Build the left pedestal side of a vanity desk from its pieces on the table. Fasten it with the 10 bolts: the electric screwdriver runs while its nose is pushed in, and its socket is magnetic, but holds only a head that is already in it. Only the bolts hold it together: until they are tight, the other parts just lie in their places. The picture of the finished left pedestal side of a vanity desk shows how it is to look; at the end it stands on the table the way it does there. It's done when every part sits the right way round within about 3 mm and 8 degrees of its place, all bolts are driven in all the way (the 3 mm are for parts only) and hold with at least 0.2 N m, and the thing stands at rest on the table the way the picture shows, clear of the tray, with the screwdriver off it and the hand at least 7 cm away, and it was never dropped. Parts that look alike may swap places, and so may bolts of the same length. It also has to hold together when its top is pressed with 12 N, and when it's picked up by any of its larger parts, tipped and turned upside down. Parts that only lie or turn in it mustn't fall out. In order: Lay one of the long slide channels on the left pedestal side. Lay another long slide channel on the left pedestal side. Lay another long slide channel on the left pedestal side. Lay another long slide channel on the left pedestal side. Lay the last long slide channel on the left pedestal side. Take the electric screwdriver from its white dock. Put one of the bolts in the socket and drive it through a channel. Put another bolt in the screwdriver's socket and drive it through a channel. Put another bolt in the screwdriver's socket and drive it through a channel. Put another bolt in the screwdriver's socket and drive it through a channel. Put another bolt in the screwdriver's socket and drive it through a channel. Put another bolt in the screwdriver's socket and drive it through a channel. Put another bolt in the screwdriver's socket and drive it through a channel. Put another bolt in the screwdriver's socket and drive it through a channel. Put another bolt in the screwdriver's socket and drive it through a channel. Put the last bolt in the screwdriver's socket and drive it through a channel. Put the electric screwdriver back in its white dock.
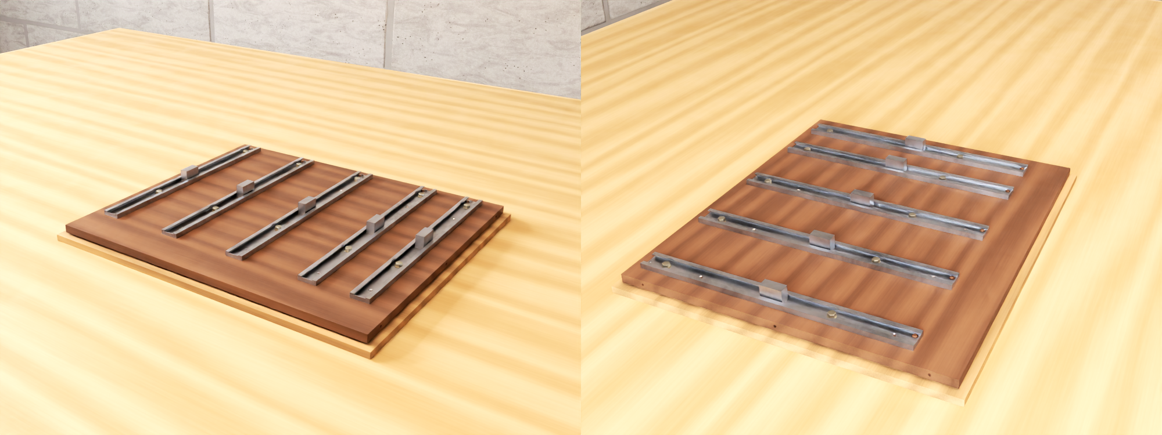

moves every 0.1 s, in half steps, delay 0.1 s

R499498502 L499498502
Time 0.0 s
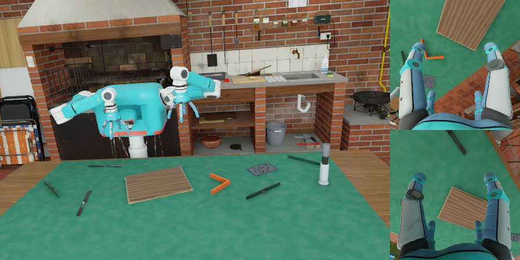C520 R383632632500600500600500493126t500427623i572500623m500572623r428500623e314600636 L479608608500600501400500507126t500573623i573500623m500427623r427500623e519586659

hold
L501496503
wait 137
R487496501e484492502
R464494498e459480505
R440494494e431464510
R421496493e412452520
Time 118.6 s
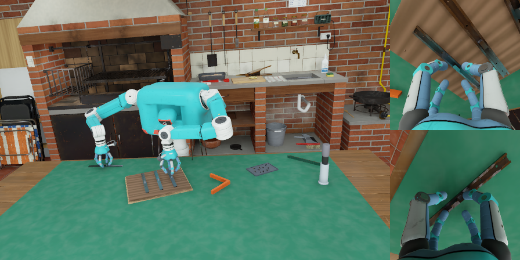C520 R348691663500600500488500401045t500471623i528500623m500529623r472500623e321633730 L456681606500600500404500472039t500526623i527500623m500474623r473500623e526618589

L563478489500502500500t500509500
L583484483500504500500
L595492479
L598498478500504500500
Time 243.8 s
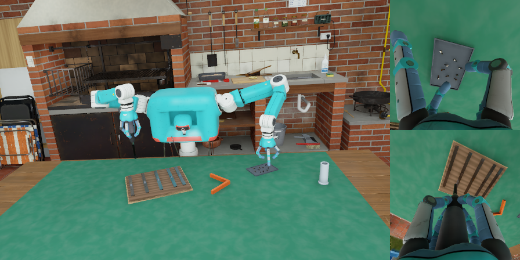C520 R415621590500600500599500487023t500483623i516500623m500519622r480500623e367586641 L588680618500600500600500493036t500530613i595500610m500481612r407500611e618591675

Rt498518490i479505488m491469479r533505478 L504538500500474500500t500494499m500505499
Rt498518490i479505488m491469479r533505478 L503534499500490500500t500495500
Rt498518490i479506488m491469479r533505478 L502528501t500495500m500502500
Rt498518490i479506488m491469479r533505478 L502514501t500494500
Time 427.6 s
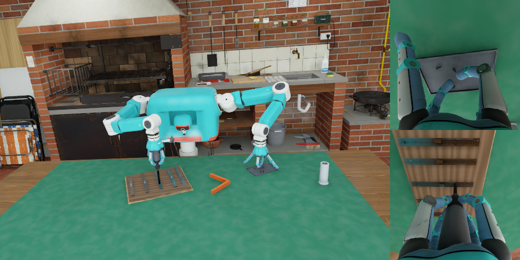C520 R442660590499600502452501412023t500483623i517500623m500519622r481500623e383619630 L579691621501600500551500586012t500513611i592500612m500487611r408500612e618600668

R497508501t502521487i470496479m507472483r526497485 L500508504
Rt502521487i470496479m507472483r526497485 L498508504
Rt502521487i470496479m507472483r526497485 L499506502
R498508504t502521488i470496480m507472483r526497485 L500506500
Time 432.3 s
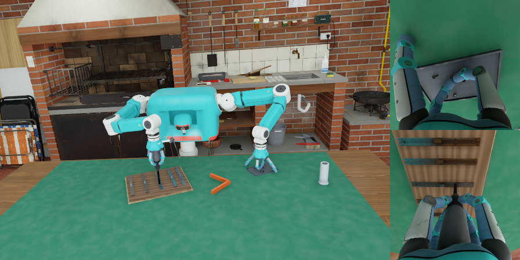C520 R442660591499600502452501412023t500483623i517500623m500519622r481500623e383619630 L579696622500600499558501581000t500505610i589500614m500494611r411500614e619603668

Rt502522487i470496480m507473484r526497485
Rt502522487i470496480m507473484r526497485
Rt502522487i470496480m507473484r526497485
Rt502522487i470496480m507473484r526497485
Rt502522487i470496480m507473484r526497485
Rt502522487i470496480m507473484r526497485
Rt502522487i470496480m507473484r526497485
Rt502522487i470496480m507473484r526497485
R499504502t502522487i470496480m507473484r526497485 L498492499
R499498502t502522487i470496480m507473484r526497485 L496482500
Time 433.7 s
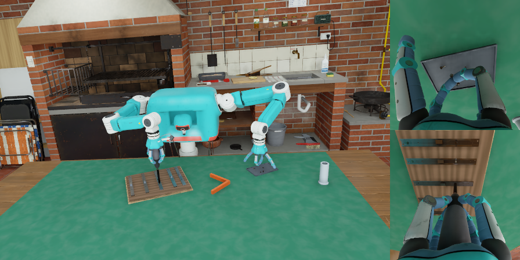C520 R442658591499600503452502412023t500483623i517500623m500519622r481500623e383616629 L577689621500600499558500581000t500505611i587500615m500494611r413500616e619600669

R470480488501500461500t502522487i470496479m507473484r526497485e441514523 L432454480500488500500
R458508480502502444500t502522486i470496479m507473483r526497484 L413474470499480502500
R453526478502502434500t502522486i470496479m507473483r526497484e420582551 L401486463501476503500e475566414
R448532480501500429500t502523486i470496479m507473484r526497485 L395490461501474503500r500500499
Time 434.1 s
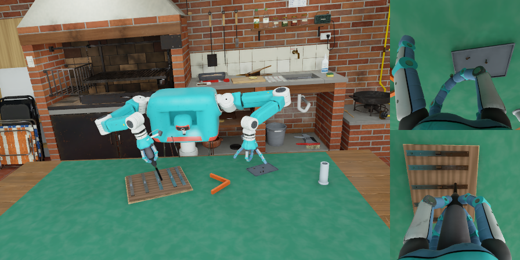C520 R436655587532595503455518413023t500483623i517500623m500519622r481500623e371619634 L561679615499600499548501587000t500505611i587500615m500494611r413500616e617605661

R446534478500500426500t502522487i469496479m507473484r526497485 L396492459498472504500
R448534474500500426500t502522487i469496479m507473484r526497485 L398494460498472504500r500500499
R458536476501502431500t502522487i469496479m507473484r526497485 L400494460500472504500
R472540480499502439500t502522487i469496479m507473484r526497485 L398496460500472504500m500504497
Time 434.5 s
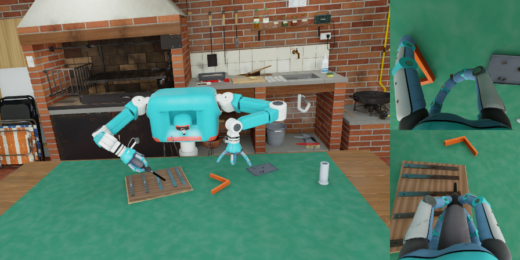C520 R425662582577564504471540413023t500483623i517500623m500519622r481500623e360639646 L538678606497600499530502595000t500505611i587500615m500494611r414500616e606619641

R498542484499500456500t502522487i469496479m507473484r526497485 L399498462499472502500r500500501
R525546487500500474500t502522487i469496479m507473484r526497485 L397498461499472502500
R543542490501500487500t502522486i469496478m507473483r526497484 L399498462500472504500
R546538493t502522486i469496478m507473483r526497484 L399500462500472504500
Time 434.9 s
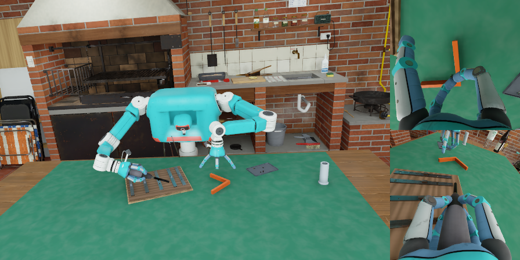C520 R427672578592539503483547414023t500483623i517500623m500519622r481500623e366651649 L515678597496600499509501600000t500505611i587500615m500494611r413500616e588627624

R536528496t502522486i469496478m507473483r526497484 L399500462498472504500
R524516499t502522487i469496479m507473484r526497485 L398504464500472504500
R513504501t502522487i469496478m507473483r526497484 L398504464500474504500r500500499
R506498502t502522487i469496478m507473483r526497484 L398504464500476504500
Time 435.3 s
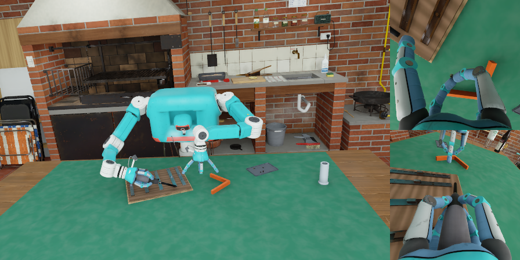C520 R434678577593538503483547414023t500483623i517500623m500519622r481500623e372655647 L493679589493600499487500599000t500505611i587500615m500494611r414500616e567630615

Rt502522487i469496478m507473483r526497484 L407510468498480504500
Rt502522487i469496478m507473483r526497484 L426520474499486502500r499500500
Rt502522487i469496478m507473483r526497484 L448530478499492502500
Rt502522487i469496478m507473484r526497484 L461538484
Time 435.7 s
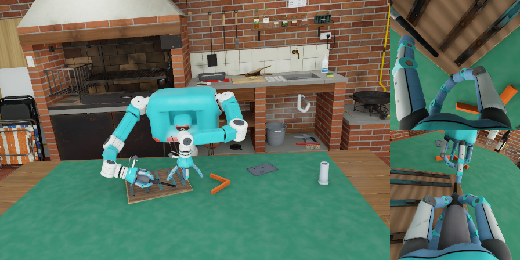C520 R434678577592538503483547414023t500483623i517500623m500519622r481500623e373655647 L475683582492600499474499597000t500505611i587500615m500494611r413500616e547632611

Rt502522487i469496478m507473484r526497484 L472534488
Rt502522487i469496478m507473483r526497484 L482522492
Rt502522487i469496479m507473484r526497485 L493514497r499500499
Rt502522487i469496479m507473484r526497485 L500514500
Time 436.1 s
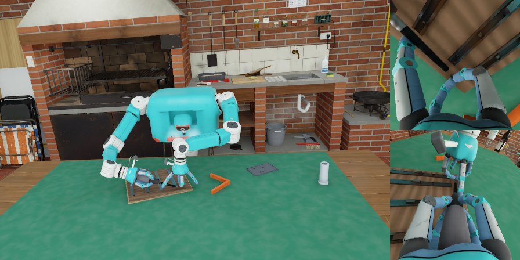C520 R434678577592538503483547414023t500483623i517500623m500519622r481500623e373655647 L469690579491600498474499596000t500505611i587500615m500494611r413500616e539634612

Rt502522487i469496478m507473483r526497484 L501512503
Rt502522487i469496478m507473483r526497484 L501506503r501500500
Rt502522487i469496478m507473483r526497484 L501502503
Rt502522487i469496478m507473483r526497484
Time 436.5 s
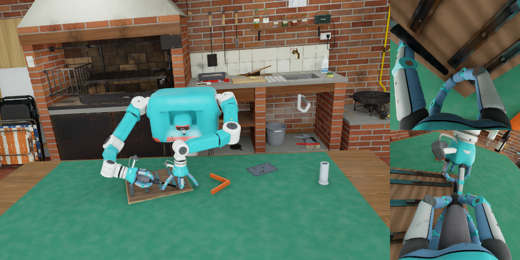C520 R434678577592538503483547414023t500483623i517500623m500519622r481500623e373655647 L469692579491600498474500597000t500505611i587500615m500494611r413500616e539636612

Rt502522487i469496478m507473483r526497484 Lt500499500
Rt502522487i469496478m507473483r526497484 L499498502
Rt502522487i469496478m507473483r526497484
Rt502522487i469496478m507473483r526497484
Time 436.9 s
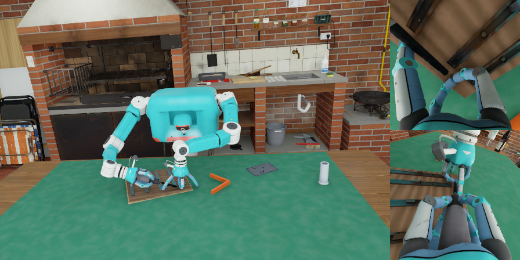C520 R434678577592538503483547414023t500483623i517500623m500519622r481500623e373655647 L469693579491600498474500596000t500505611i587500615m500494611r414500616e539636612

Rt502522487i469496478m507473483r526497484
Rt502522487i469496478m507473483r526497484
Rt502521487i469496478m507473483r526497484
Rt502521487i469496478m507473483r526497484
Rt502522487i469496478m507473483r526497484
Rt502522486i469496478m507473483r526497484
Rt502522487i469497478m507473483r526497484
Rt502521487i469497478m507473483r526497484
Rt502521487i469497478m507473483r526497484
Rt502522487i469497478m507473483r526497484
Rt502522487i469497478m507473484r527497484
Rt502522487i469497478m507473483r527497484
Rt502521487i469497478m507473483r527497484
Rt502521487i469497478m507473483r527497484
Rt502522487i469497478m507473483r527497484
Rt502522487i469497478m507473483r527497484
R502500505t502522487i469497478m507473483r527497484
R505502509t502521487i469497478m507473483r527497484
R506504507t502522487i469497478m507473483r527497484
R507502503t502522487i469497478m507473483r527497484
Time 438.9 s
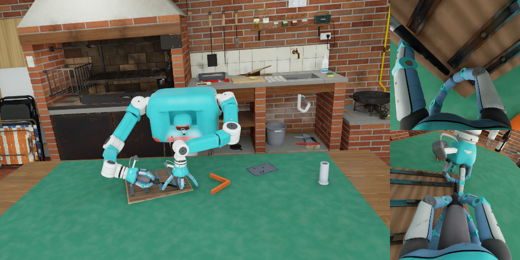C520 R435679578592538503483547414023t500483623i517500623m500519622r481500623e372655648 L469693579491600498474500596000t500505611i587500615m500494611r414500616e539636612

R507502503t502522487i469497478m507473483r527497484
R507502503t502521487i470497479m507473483r527497484
R506502502t502521487i470497479m507473483r527497484
R504500502t502521487i470497479m507473483r527497484
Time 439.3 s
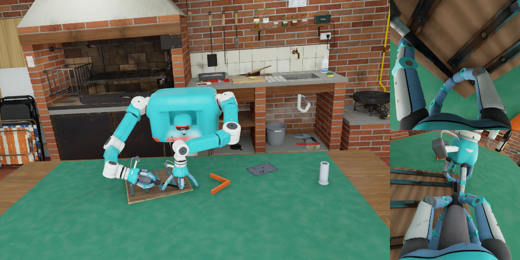C520 R436680578592538503483547414023t500483623i516500623m500519622r481500623e373656648 L469693579491600498474500597000t500505611i587500615m500494611r414500616e539636612

Rt502522487i470497480m507473484r527497484
R503498499t502521488i470497480m507473484r527497484
R503498499513504501500t502521488i470497480m507473484r527497484
R503498499525510502500t502521487i470497479m507472483r527497483
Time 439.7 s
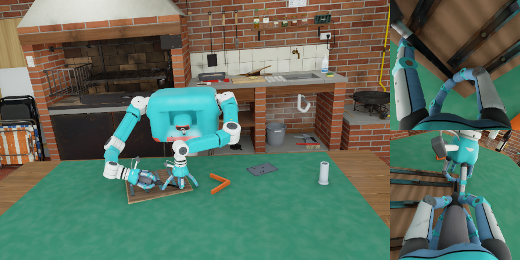C520 R437680578592538503483547414023t500483623i516500622m500519622r481500623e374656647 L469693579491600498474500597000t500505611i587500615m500494611r414500616e539636612

R503498499538516503500t502521487i470497479m507472483r527497483
R502498501547518502500t502521488i470497480m507472483r527497484
R502496501551520502500t502521488i470497480m507472483r527497484
R504496502551522502500t502521488i470497480m507472483r527497484
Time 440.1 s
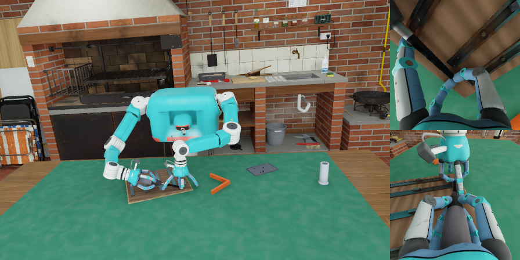C520 R437681577593538504475568431023t500484622i516500622m500519623r481500623e374655647 L469693579491600498474500596000t500505611i587500615m500494611r414500616e539636612

R503496503549522501500t502521488i470497480m507472483r527497484
R501498503551520502500t502521488i470497480m507472483r527497484e492494499
R501498503551520502500t502521488i470497480m507472483r527497484
R503496503551522502500t502521488i470497480m507472483r527497484
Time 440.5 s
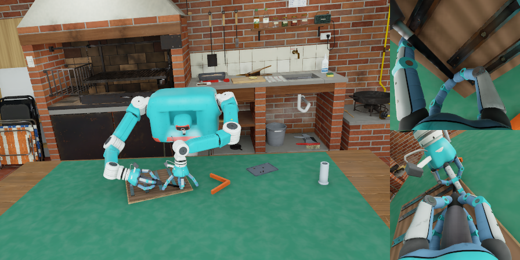C520 R437681577593537504466588467023t500484622i516500623m500519623r481500623e373655646 L469693579491600498474500596000t500505611i587500615m500494611r414500616e539636612

R503496503551522502500t502521488i470497480m507472483r527497484 L499498502
R503498503551522502500t502521487i470497479m507472482r527497483
R503496503547520502500t502521488i469497479m507472482r527498484
R502496505543518501500t502521488i470497479m507472482r527498484
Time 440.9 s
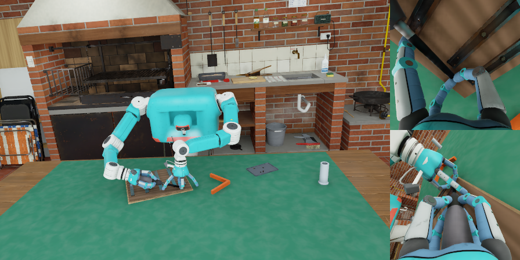C520 R437681577593537503463593509023t500484622i517500623m500519623r481500623e372654647 L469693579491600498474500596000t500505611i587500615m500494611r414500616e539636612

R503496503537514500500t502521488i470497479m507472482r527498484
R501496503528510501500t502521488i470497479m507472482r527498484
R502496505499500502500t502521488i470497479m507472482r527498484
R501496507468488500500t502521488i470497479m507472482r527498484
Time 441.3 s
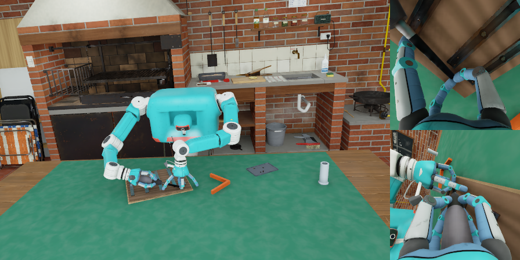C520 R437680578593536503466586538023t500483622i517500623m500519622r481500623e371654647 L469693579491600498474500596000t500505610i587500615m500494611r414500616e539636612

R502496505444478498500t502521488i470497479m507472482r527498484e499502502
R503496503431472499500t502521488i470497480m507471482r527498484
R503496503426470500500t502521488i470497480m507471482r527498484
R503496503426470500500t502521488i470497480m507471482r527498484
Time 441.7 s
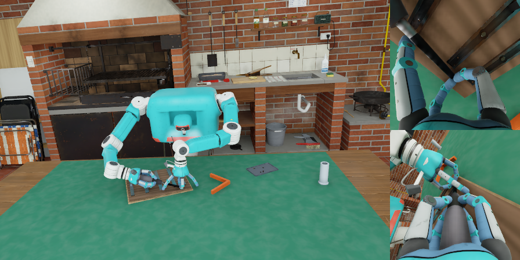C520 R437680579593537503463593500023t500483622i517500623m500519622r481500623e371654648 L469693579491600498474500597000t500505611i587500615m500494611r414500616e539636612

R504496502425470499500t502521488i470497480m507471482r527498484
R504496502425468499500t502521488i470497480m507471482r527498484
R502496501429470499500t502521488i470497480m507471482r527498484
R503498499434472498500t502521487i470497479m507472482r527498483
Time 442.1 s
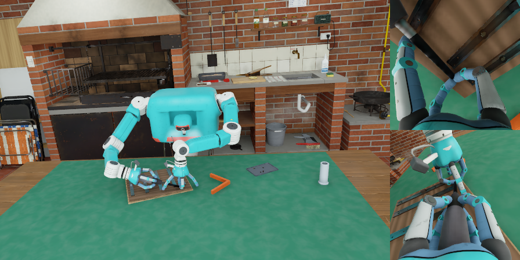C520 R437680579593537503469581451023t500483623i517500623m500519622r481500623e372656648 L469693579491600498474500597000t500505611i587500615m500494611r414500616e539636612

R500496500448478500500t502522487i470497479m507472482r527498483
R497494501463484500500t502522487i470497479m507472482r527498483
R492492499480492500500t501521487i470497480m507472482r527498483
R486494498t501521488i470497480m507472483r527498484
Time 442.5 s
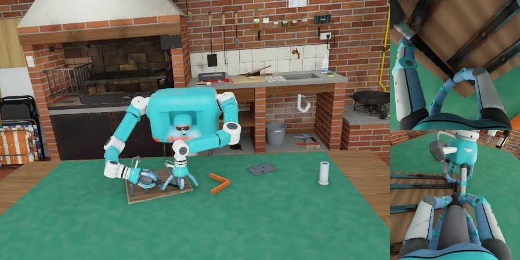C520 R437680578592538503482550415023t500483623i516500623m500519622r481500623e373657648 L469693579491600498474500597000t500505611i587500615m500494611r414500616e539636612

R481492499t501521487i470497479m506472482r527498483
R480492500t501522487i470497479m506472482r527498483 Lt500498499m500502499
R487492501t501522487i470497479m506472482r527498483
R495494502498500499500t501521487i470497479m506472482r527498483
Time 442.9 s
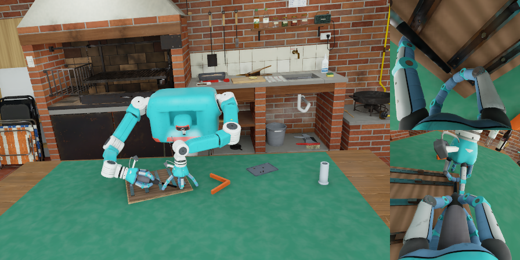C520 R434679578592539503483548414023t500483623i516500623m500519622r481500623e372656648 L469693579491600498474500597000t500505611i587500615m500496610r414500616e539636612

Rt501521487i470497479m506472482r527498483 Lm500502499
Rt501521487i470497479m506472482r527498483
Rt501522487i470497479m506472482r527498483
Rt501522487i470497479m506472482r527498483
Rt501521487i470497479m506472482r527498483
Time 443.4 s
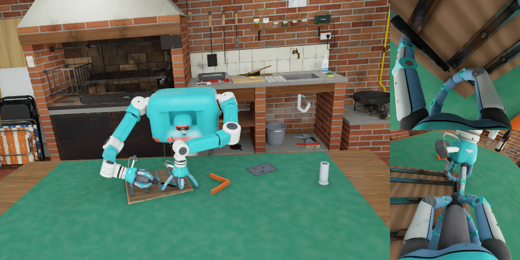C520 R433679578592538503483547413023t500483623i516500623m500519622r481500623e372656648 L469693579491600498474500597000t500504610i587500615m500495610r414500616e539636612

Rt501521487i470497479m506472482r527498483
Rt501521487i470497479m506472482r527498483
Rt501522487i470497479m506472482r527498483
Rt501522487i470497480m506472482r527498483
Rt501521487i470497479m506472482r527498483
Rt501521487i470497479m506472482r528498483
Rt501521487i470497479m506472482r528498483
Rt501522487i470497480m506472482r528498483
Rt501522487i470497480m506472482r528498483
Rt501521487i470497480m506472482r528498483
Rt501521488i470497480m506472482r528498483
Rt501521487i470497479m506472482r528498483
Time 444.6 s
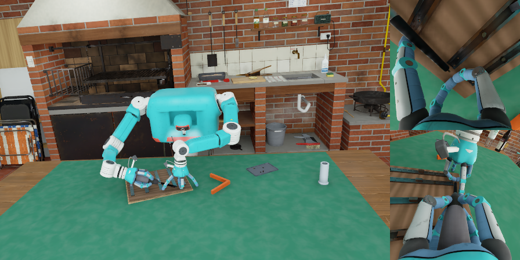C520 R433679578592538503483547413023t500483623i516500623m500519622r481500623e372656648 L469693579491600498474500597000t500504610i587500615m500496610r414500616e539636612

Rt501522487i470497479m506472482r528498483
Rt501522487i470497480m506472482r528498483
Rt501521487i470497480m506472482r528498483
Rt501521488i470497480m506471482r528498483
Rt501521487i470497479m506472482r528498483
Rt501522487i470497479m506472482r528498483
Rt501522487i470497480m506472482r528498483
Rt501521487i470497480m506471482r528498483
